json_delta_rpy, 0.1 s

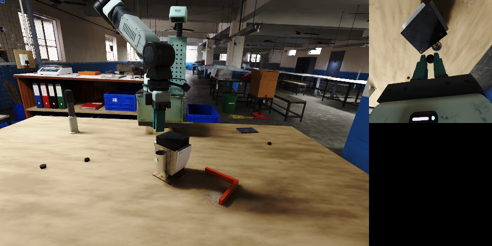R 492 46 199, 0 -1 -100, 91 41 -1, 20. Camera 1076 125 413, -95 1 -32, 0 100 4

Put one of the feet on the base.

{"arm": {"position": {"x": 2.5, "y": 13.0, "z": -4.4}, "rotation": {"roll": 0.3, "pitch": -0.3, "yaw": 1.6}, "grip": 0.16}}
